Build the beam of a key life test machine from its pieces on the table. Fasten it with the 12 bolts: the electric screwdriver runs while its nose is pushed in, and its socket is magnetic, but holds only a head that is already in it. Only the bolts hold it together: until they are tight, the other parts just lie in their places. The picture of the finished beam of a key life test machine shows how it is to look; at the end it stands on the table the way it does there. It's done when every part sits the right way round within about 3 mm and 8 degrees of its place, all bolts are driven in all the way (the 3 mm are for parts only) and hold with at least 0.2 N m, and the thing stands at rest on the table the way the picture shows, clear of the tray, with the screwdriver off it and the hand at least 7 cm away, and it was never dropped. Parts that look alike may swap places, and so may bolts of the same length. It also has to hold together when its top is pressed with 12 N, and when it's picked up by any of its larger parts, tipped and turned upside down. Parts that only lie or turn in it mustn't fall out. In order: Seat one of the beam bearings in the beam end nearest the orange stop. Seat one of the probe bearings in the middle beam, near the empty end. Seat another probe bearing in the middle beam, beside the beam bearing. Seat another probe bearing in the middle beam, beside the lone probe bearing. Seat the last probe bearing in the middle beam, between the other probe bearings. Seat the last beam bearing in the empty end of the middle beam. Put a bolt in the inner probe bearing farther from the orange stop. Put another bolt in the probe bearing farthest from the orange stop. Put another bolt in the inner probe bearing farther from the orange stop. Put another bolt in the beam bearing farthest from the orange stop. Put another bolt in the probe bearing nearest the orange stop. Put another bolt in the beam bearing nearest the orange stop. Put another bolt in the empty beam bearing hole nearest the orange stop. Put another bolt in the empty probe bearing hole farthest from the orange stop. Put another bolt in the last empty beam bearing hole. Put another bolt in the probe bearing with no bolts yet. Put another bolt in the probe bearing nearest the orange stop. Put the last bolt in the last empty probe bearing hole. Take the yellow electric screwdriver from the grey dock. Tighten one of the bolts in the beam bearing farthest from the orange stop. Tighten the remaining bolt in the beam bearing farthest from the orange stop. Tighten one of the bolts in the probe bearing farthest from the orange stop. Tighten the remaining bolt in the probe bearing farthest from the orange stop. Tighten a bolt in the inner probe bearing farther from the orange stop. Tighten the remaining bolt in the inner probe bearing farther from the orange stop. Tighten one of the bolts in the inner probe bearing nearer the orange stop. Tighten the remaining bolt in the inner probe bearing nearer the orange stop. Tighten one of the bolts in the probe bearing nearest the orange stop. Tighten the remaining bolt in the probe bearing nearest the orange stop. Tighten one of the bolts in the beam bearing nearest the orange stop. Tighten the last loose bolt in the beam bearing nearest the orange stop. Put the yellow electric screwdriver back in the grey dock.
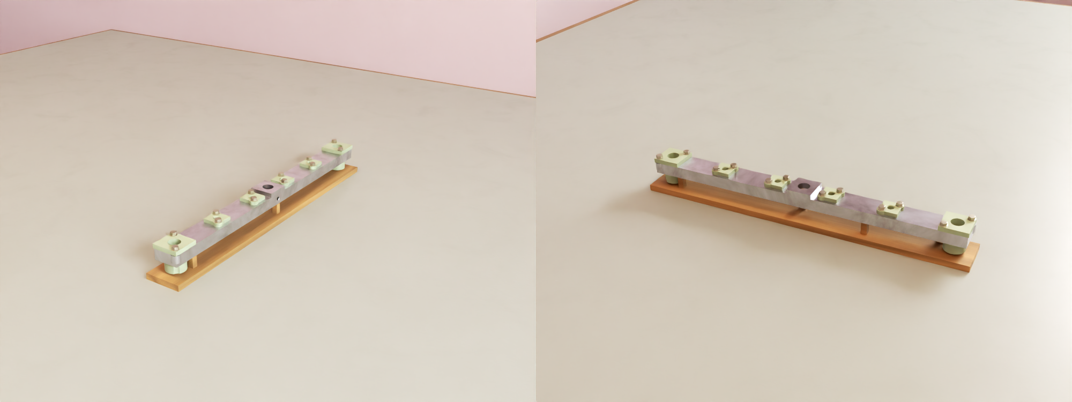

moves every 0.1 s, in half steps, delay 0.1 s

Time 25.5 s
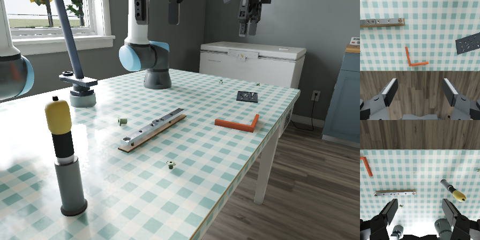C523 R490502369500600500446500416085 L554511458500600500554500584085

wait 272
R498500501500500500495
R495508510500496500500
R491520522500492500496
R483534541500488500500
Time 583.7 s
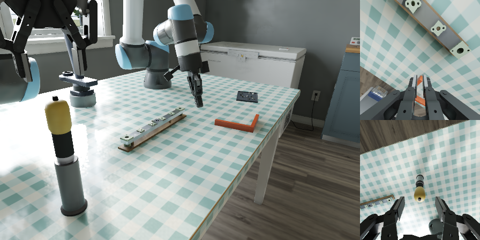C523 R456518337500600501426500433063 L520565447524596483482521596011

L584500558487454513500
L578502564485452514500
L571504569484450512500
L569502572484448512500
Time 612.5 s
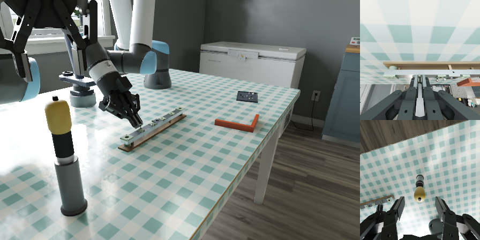C523 R456518337500600501426500433063 L469572417558574466551499586006

L501502497
hold
hold
hold
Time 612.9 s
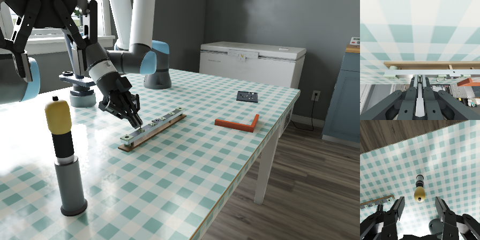C523 R456518337500600501426500433063 L469572417558574466551499586006

hold
L500504500
L500506500
L500508500
L500510500
L500500500500500500500
hold
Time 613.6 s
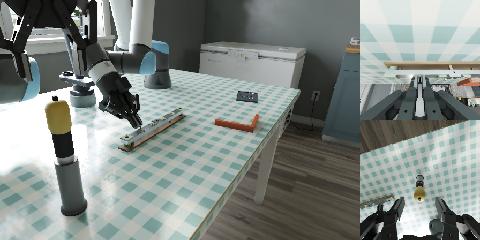C523 R456518337500600501426500433063 L469572417558574466551500586006

hold
hold
hold
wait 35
L502500499501502502500
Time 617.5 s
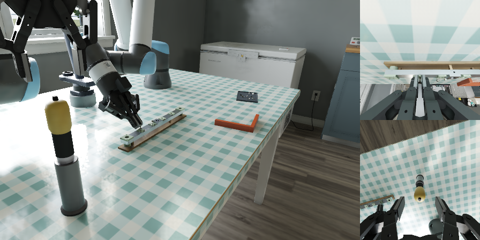C523 R456518337500600501426500433063 L469572417558574466551499586006

L503500498
L503500498
hold
L503500501
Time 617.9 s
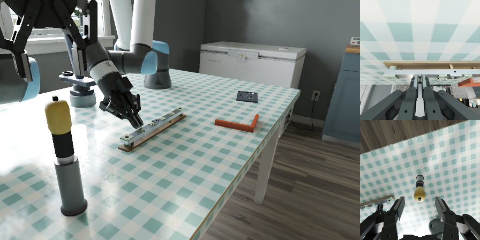C523 R456518337500600501426500433063 L470572416557574466552499586006

hold
L499500503
L497500502
L496500498
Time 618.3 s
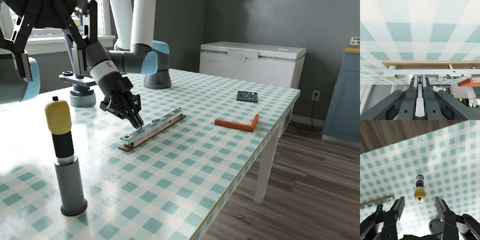C523 R456518337500600501426500433063 L470572417557574466552499585006

L498502497
hold
hold
L500504500
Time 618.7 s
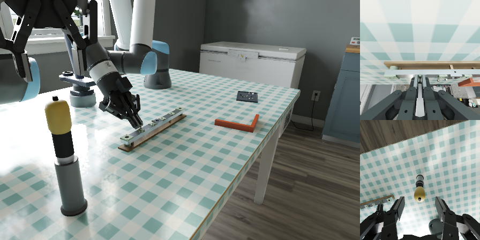C523 R456518337500600501426500433063 L470572416558574466552499586006

hold
L501506502
L501508502
L501510502
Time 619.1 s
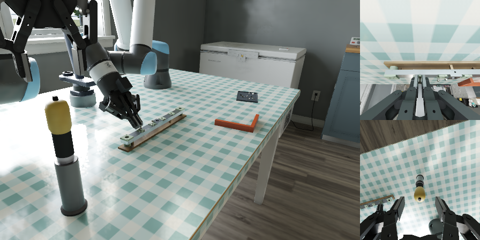C523 R456518337500600501426500433063 L470572416558574465552500586006

L500512500
L500500500500500500500
hold
hold
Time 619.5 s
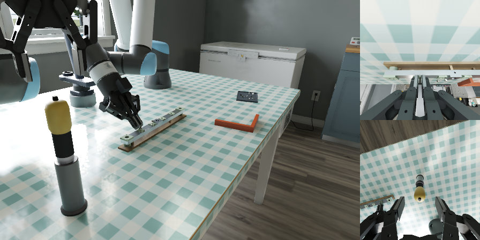C523 R456518337500600501426500433063 L470572416558574465552500586006

hold
hold
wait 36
L500500500503500501500
L502502499
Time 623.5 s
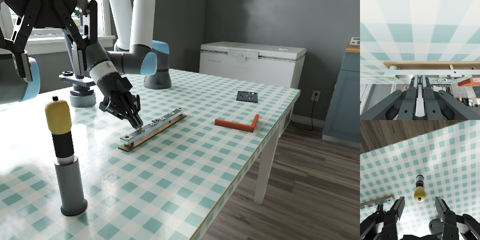C523 R456518337500600501426500433063 L470573416558574466552499586006

hold
L503502501
L501500502
L498500501
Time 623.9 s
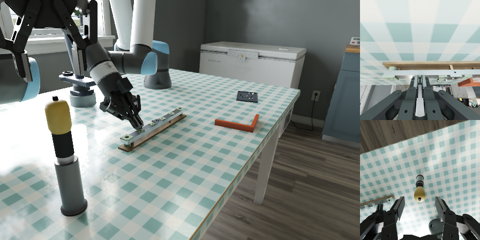C523 R456518337500600501426500433063 L470573416558574466552499586006

hold
L498500501
L497500499
hold
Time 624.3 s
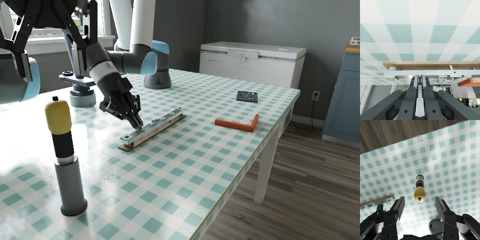C523 R456518337500600501426500433063 L470573417558574466552499586006

hold
L501500497
hold
L503500498
hold
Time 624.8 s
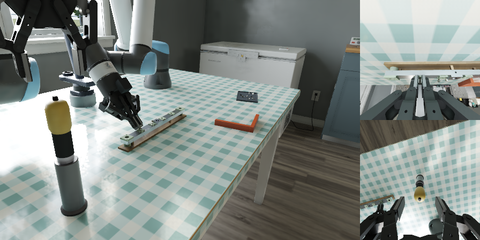C523 R456518337500600501426500433063 L470573416558574466552499586006

hold
L498500501
L499502503
L499504503
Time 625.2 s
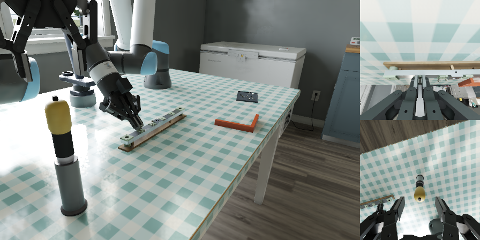C523 R456518337500600501426500433063 L470573416558574466552499586006

L499508503
L499510503500500500500
L498512501
L500500500
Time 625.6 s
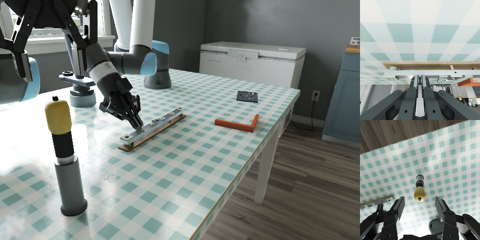C523 R456518337500600501426500433063 L470573416558574465552499586006

hold
hold
hold
hold
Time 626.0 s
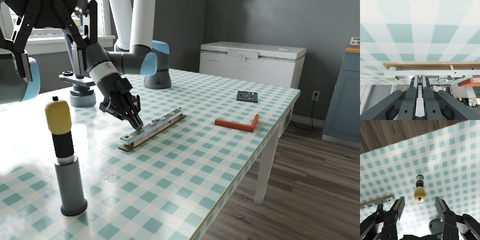C523 R456518337500600501426500433063 L470573416558574466552499586006

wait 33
L498500501
L498498501
hold
hold
